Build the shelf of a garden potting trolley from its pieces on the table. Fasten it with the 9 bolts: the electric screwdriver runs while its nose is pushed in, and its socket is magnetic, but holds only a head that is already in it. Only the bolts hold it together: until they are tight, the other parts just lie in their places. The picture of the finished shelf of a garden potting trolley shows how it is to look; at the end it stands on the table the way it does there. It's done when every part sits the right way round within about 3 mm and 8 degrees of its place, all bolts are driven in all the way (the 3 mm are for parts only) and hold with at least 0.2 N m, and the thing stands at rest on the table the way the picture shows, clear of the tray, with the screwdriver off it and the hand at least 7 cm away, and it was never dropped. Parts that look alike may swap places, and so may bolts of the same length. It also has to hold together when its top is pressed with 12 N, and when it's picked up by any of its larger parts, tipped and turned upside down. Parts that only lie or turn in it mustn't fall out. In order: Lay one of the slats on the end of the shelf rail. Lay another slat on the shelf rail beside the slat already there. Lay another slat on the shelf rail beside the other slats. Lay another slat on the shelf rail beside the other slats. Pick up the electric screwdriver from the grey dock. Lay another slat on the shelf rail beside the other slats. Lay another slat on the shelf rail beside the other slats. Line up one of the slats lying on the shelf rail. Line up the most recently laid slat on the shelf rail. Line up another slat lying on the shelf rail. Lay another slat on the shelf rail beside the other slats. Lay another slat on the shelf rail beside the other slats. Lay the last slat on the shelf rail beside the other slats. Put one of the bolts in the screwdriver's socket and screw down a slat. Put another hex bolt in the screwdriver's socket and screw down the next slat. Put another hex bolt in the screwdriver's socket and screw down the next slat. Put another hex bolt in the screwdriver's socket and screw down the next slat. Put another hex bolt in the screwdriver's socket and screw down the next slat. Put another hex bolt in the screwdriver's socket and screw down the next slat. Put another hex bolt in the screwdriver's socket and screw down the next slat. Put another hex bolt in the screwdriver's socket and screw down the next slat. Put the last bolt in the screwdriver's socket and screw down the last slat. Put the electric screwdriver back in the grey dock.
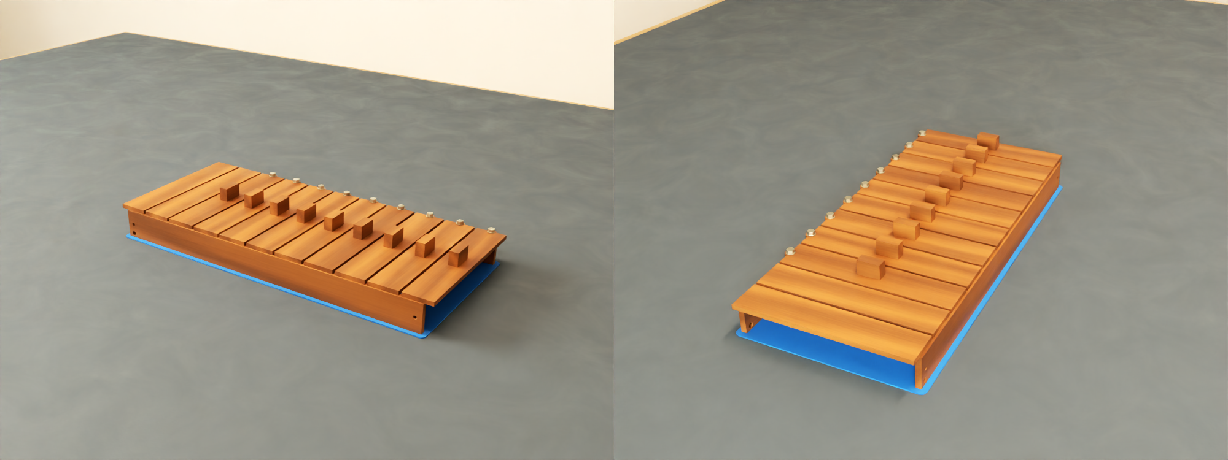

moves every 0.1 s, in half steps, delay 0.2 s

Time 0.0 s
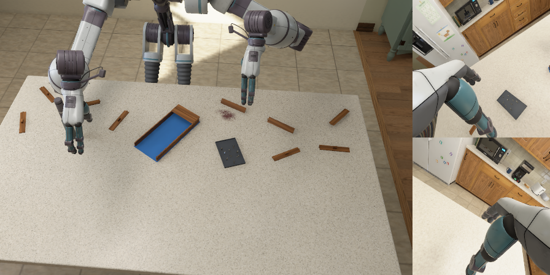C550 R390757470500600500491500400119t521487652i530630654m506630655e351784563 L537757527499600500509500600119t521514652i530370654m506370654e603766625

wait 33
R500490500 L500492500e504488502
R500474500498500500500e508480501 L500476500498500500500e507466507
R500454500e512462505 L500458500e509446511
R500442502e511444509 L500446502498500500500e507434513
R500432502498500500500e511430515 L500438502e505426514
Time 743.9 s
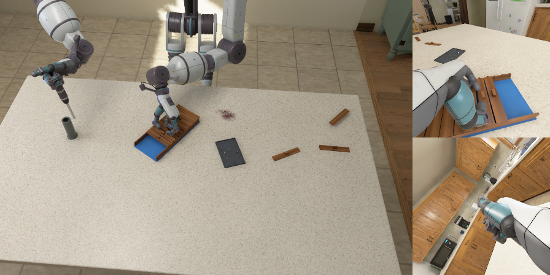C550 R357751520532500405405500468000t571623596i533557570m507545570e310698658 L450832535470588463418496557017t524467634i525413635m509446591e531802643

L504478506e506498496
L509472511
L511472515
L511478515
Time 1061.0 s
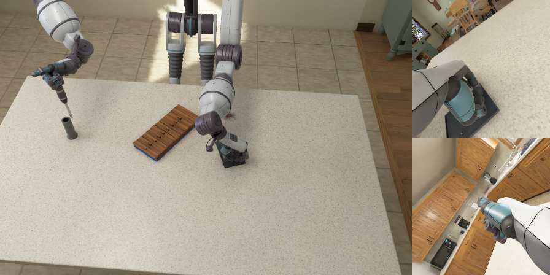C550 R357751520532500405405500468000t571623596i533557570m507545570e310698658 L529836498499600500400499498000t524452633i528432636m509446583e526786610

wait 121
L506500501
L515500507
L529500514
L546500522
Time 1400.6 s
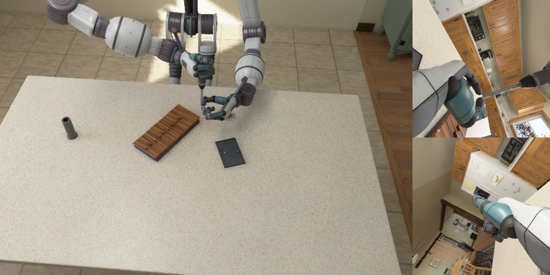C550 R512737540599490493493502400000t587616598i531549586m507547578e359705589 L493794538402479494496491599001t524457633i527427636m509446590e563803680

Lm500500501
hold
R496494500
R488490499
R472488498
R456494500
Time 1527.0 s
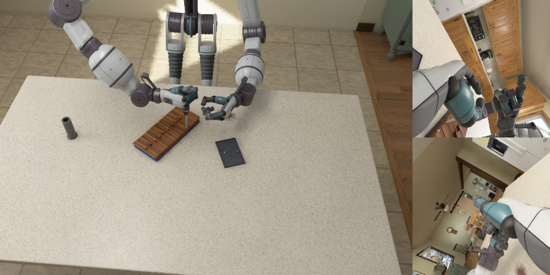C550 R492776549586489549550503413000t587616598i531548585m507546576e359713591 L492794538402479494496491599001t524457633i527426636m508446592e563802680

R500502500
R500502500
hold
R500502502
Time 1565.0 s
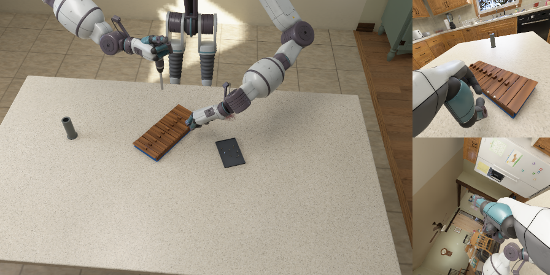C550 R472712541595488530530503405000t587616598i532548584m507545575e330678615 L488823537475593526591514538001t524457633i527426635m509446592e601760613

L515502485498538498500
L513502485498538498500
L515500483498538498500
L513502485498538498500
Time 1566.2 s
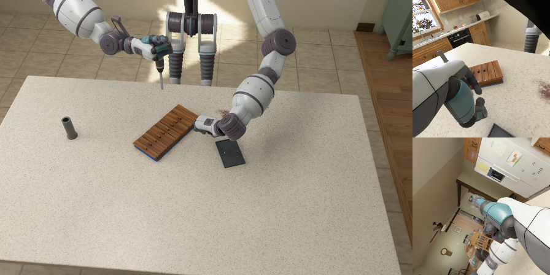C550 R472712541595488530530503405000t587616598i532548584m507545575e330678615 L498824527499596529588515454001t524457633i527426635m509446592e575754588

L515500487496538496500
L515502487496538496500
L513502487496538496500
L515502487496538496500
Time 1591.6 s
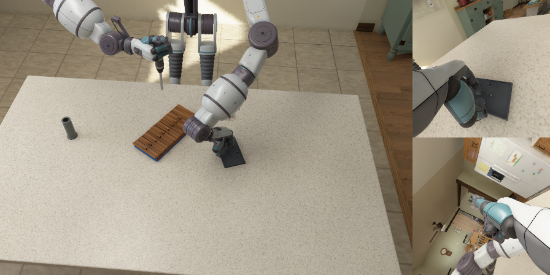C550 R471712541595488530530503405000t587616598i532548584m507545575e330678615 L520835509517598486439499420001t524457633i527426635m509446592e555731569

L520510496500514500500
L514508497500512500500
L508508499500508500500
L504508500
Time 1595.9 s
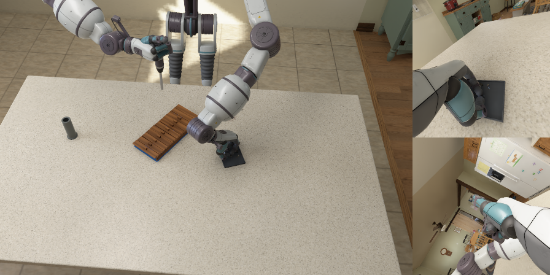C550 R471712541595488530530503405000t587616598i532548584m507545575e330678615 L524840507515598485430500428000t524454633i528430635m509446593e557732570

Lt500497500
Lt500500499
Lt501498499i501504498m500500499
Lt501496498i501506497m500501496
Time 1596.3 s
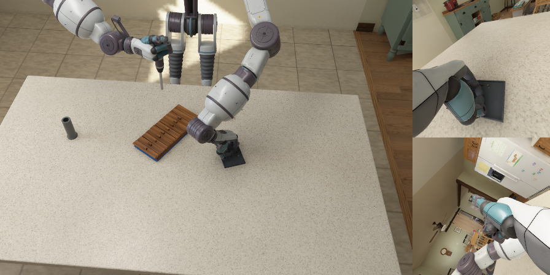C550 R471712542595488530530503405000t587616598i532548584m507545575e330678615 L524839507515598485430500428000t524451633i528434636m509446593e557732570

Lt501495498i501506497
Lm500500496
Lm500500496
Lt501494497m500500496
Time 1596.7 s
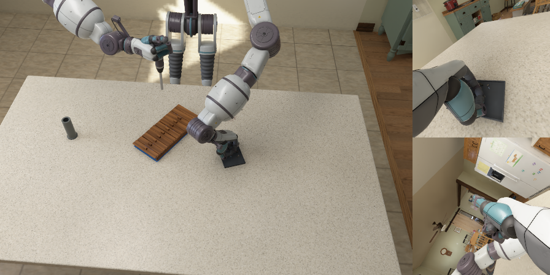C550 R471712541595488530530503405000t587616598i532548584m507545575e330678615 L524839507515598485430500428000t524452633i528436635m509446589e557732570

Lm500500496
Lm500500496
Lm500500496
Lt501496498i501504498m500500496
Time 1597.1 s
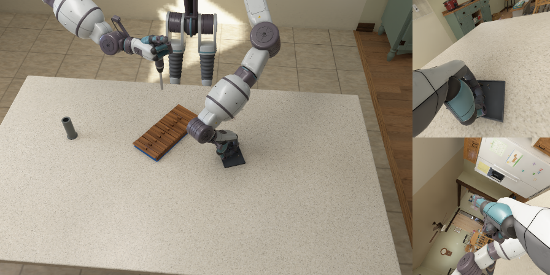C550 R471712542595488530530503405000t587616598i532548584m507545575e330678615 L524839507515598485430500428000t524452633i528436635m509446585e557732570

Lt500496498i500503498m500499497
L500498500t500497499m500498499
L500490500i500502499m500499501
L498482502t500498499m500500503
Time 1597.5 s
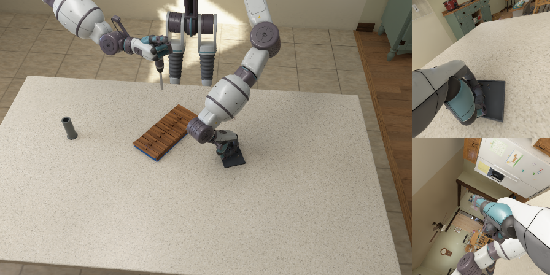C550 R471712542595488530530503405000t587616598i532548584m507545575e330678615 L524839507515598485430500428000t524452633i528436635m509446580e557732570

L496474504m500501503
L495474506m500501503e512480495
L497478506500500500500i500501499m500500503
L498486504
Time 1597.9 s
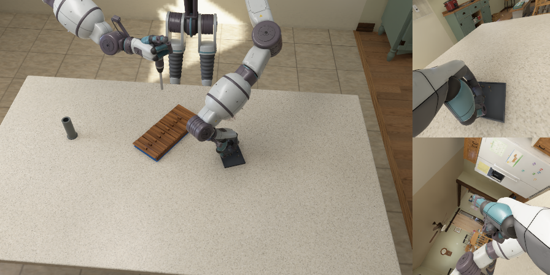C550 R471712541595488530530503405000t587616598i532548584m507545575e330678615 L524836507515598484430499428000t524452633i528436635m509445582e559730569

Lm500500502
hold
hold
Lm500500501
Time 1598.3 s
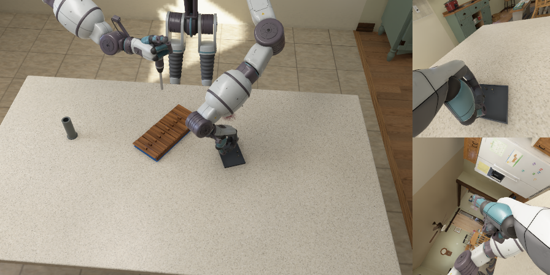C550 R471712542595488530530503405000t587616598i532548584m507545575e330678615 L523833508515598484430499428000t524451633i528435635m509445585e561728569

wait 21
Li500501500
hold
hold
hold
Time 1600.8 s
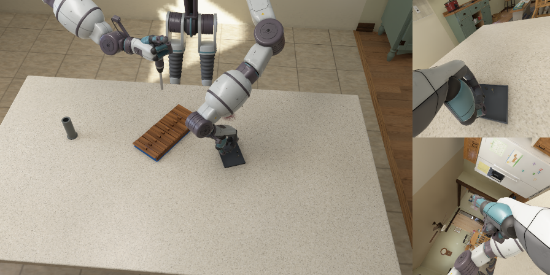C550 R471712542595488530530503405000t587616598i532548584m507545575e330678615 L523833508515598484430499428000t524451633i528435635m509446586e561728569

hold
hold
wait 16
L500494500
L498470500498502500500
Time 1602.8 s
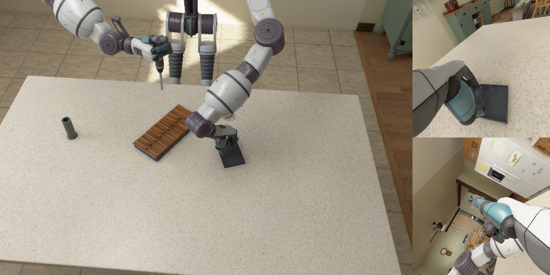C550 R471712542595488530530503405000t587616598i532548584m507545575e330678615 L523833508515598484430499428000t524451633i528435636m509446586e561728569

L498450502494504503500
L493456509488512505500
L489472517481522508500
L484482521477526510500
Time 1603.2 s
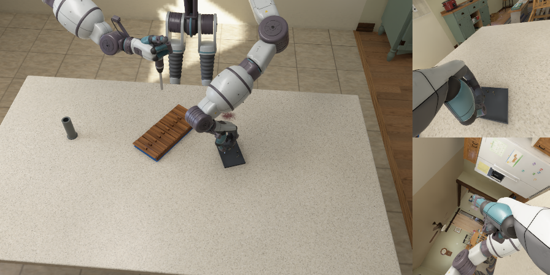C550 R471712541595488530530503405000t587616598i532548584m507545575e330678615 L523825508514597481429496430000t524451633i528435636m509446586e564725569

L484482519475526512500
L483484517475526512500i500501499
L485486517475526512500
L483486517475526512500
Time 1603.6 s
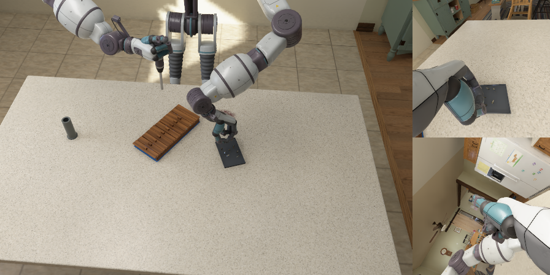C550 R471712542595488530530503405000t587616598i532548584m507545575e330678615 L519821512501592462417479448000t524451633i528436636m509446586e577720572

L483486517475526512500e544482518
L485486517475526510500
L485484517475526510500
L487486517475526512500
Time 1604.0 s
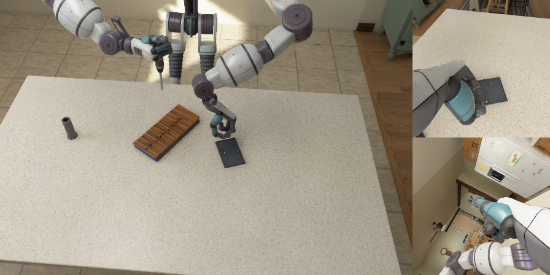C550 R471712542595488530530503405000t587616598i532548584m507545575e330678615 L514818514485583446412464470000t524450632i528436635m509446586e587716576

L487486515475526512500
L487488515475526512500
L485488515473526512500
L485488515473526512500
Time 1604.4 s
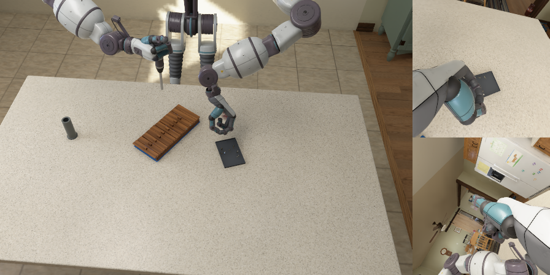C550 R471712542595488530530503405000t587616598i532548584m507545575e330678615 L510814517467570437411454495000t524450632i528436635m509446586e596715581

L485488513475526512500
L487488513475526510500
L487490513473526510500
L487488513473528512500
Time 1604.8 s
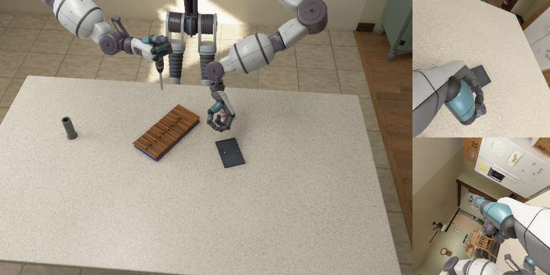C550 R471712542595488530530503405000t587616598i532548584m507545575e330678615 L506811520449554433417448522000t524450632i528436635m509446586e604716587

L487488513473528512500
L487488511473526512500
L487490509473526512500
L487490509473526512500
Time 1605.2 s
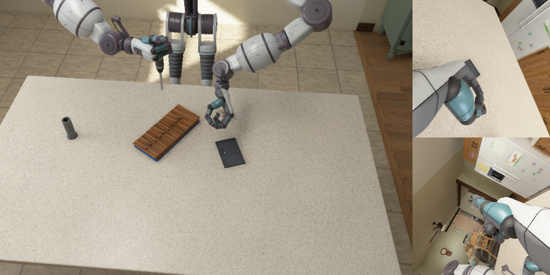C550 R471712542595488530530503405000t587616598i532548584m507545575e330678615 L502807523432536436429449548000t524450632i528436635m509446586e611718593

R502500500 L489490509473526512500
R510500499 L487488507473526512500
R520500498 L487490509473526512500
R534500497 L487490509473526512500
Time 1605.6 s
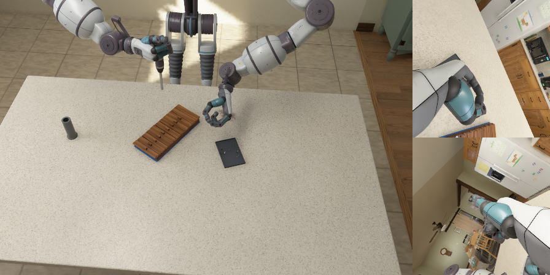C550 R472712541595488530530503405000t587616598i532548584m507545575e330678615 L498803526418518446444455570000t524450632i528436635m509446586e615722600

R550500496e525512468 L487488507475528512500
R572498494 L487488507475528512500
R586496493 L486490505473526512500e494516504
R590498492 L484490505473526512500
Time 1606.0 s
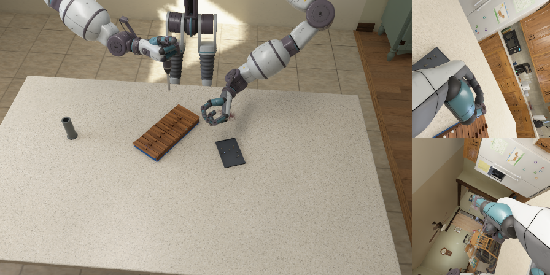C550 R480712541595488530530503405000t587616598i532548584m507545575e333680610 L493799528408502462464466587000t524450632i528436635m509446586e618727605

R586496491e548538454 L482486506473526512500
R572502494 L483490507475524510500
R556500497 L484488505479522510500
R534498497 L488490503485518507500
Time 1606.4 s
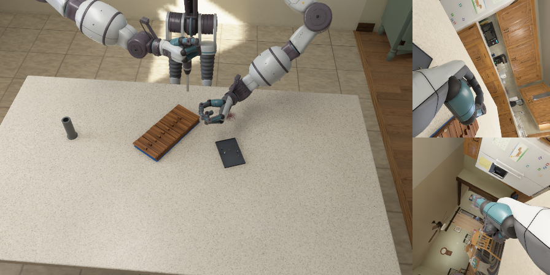C550 R500712539595488531531503405000t587616598i532548584m507545575e344687599 L489796531402488481484482597000t524450632i528436635m509446586e616730604

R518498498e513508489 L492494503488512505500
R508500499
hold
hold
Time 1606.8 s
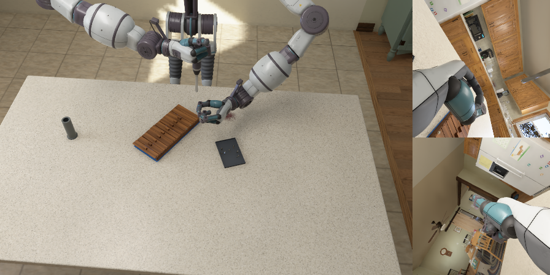C550 R507712538595488530531503405000t587616598i532548584m507545575e349692595 L487794532402482494496493600000t524450632i528436635m509446586e612731601

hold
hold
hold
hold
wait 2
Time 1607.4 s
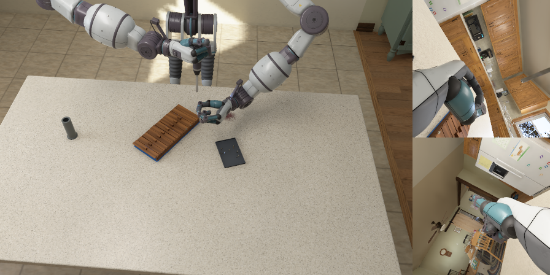C550 R507712538595488530530503405000t587616598i532548584m507545575e349693595 L487794532402482494495493600000t524450632i528436635m509446586e612731601

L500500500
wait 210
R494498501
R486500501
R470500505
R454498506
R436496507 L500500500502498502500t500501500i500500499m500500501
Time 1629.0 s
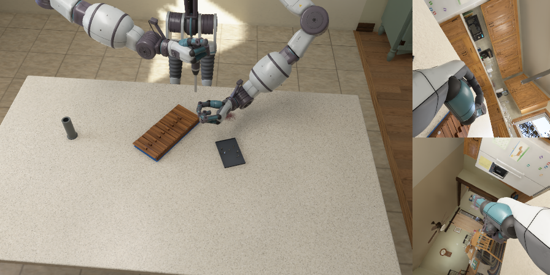C550 R505712538595488530530503405000t587616598i532548584m507545575e348692595 L487794532402482494495493600000t524450632i528436635m509446586e612731601

R422498509 L502504500506494501500t500504501i499495500m500500503
R412500509e456454546 L508508499512488505500t500506501i499492500m500501505
R410498510 L512508497519480508500t500506501i499492501
R422498509 L514510495523476510500m500500503
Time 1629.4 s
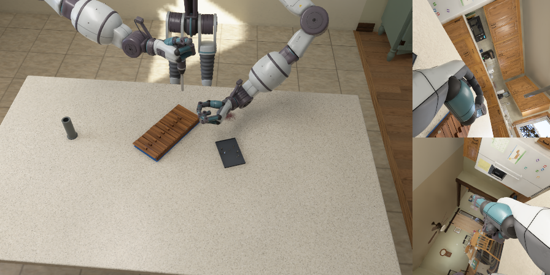C550 R490712540595488529530503405000t587616598i532548584m507545575e340687603 L488795532402481491492489599000t524452633i528433635m509446588e612732602

R438498507 L514512495523474510500i500498500m500499502e503512516
R458498504 L514512495523472510500
R474498502 L514512495525472510500
R488502501 L512514495527474510500
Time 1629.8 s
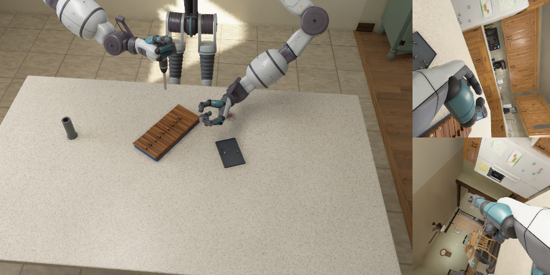C550 R474712541595488529529503404000t587616598i532548584m507545575e331680613 L491797530407477470477472593000t524457633i527427636m509446592e614735605

L513510493525474510500
L511508493523472510500
L512510495525472510500
R500500500 L512510495525474510500e491506493
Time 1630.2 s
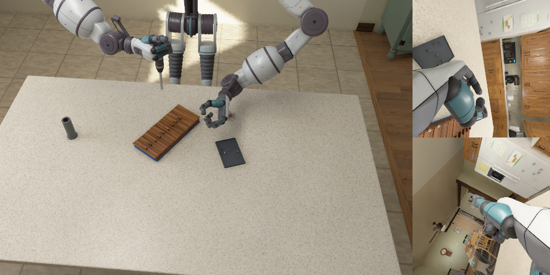C550 R471712542595488530530503405000t587616598i532548584m507545575e330678615 L495800528417478448463453580001t524457633i527426635m509446592e614738608

L509508493525474510500
L509510493525474510500
L509508491525472510500
L509508491525472510500
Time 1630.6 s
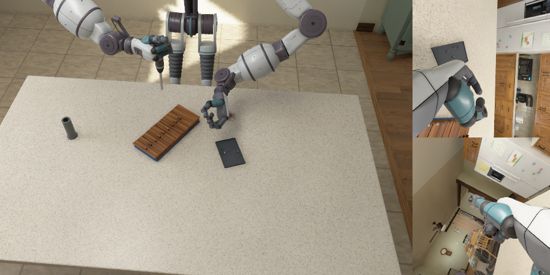C550 R471712542595488530530503405000t587616598i532548584m507545575e330679615 L498802526431484430453436561001t524457633i527426635m509446592e612740607

L509508491525474510500
L511508491525474510500
L511508491525472510500
L509506489525472510500
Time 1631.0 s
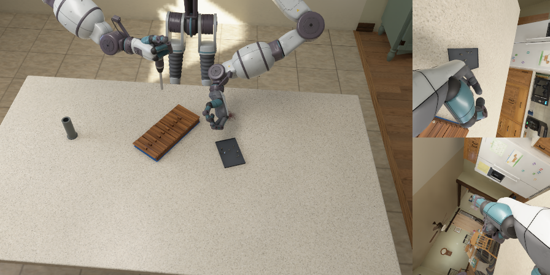C550 R471712542595488530530503405000t587616598i532548584m507545575e330678615 L501805523447494415448423538001t524457633i527426635m509446592e610741605

L509506489525474510500
L511506489525474510500
L511506489525472510500
L509506487525472508500
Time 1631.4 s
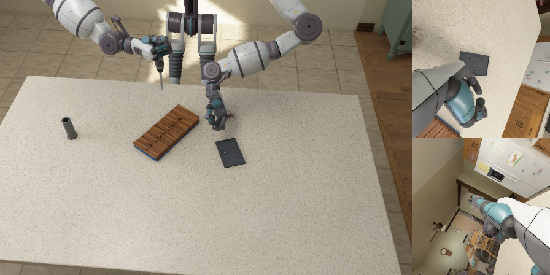C550 R471712542595488530530503405000t587616598i532548584m507545575e330679615 L504807521465508407450414512001t524457633i527426635m509446592e607742603

L509508487525474508500
L511508487525474510500
L511506487525474510500
L513506487525474510500
